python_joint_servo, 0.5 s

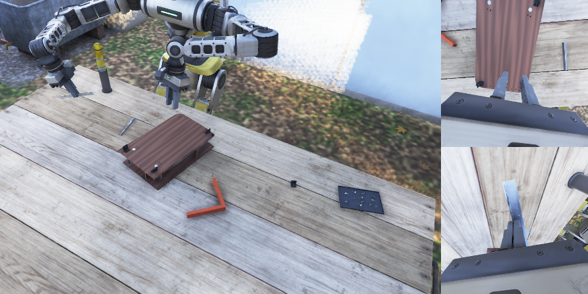R joints 70 42 -68 79 -87 95 -71, 486 -211 132, -17 27 -95, -95 -29 9, 1. L joints 107 55 -105 123 -93 78 50, 406 199 193, 20 -1 -98, -29 -95 -5, 27. Torso joints 384. Base. Camera 1196 763 921, -65 -30 -70, -46 89 6
right.servo_j([1.227, 0.737, -1.181, 1.378, -1.514, 1.661, -1.245])
right.gripper.move(0.001)
left.servo_j([1.865, 0.960, -1.840, 2.141, -1.621, 1.370, 0.877])
left.gripper.move(0.027)
torso.move(0.384)
base.move(0.000, 0.000, 0.000)

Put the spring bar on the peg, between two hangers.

right.servo_j([1.312, 0.499, -1.083, 1.051, -1.215, 1.777, -0.777])
right.gripper.move(0.000)
left.servo_j([1.897, 0.767, -1.844, 2.255, -1.861, 1.315, 0.667])
left.gripper.move(0.024)
